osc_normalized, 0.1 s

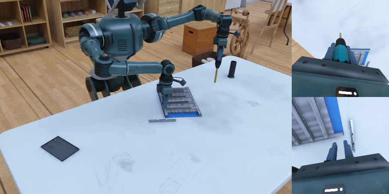R 486 -42 837, 0 1 -100, 84 -53 0, 22. L 470 377 998, 0 1 -100, 70 -71 -1, 34. Base. Camera 1356 -873 1575, -67 54 -50, 62 79 3

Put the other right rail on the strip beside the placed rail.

[0.051, -0.060, -0.052, 0.000, 0.000, 0.000, 0.61, 0.000, 0.000, 0.000, 0.000, 0.000, 0.000, 0.99, 0.000, 0.000, 0.000]
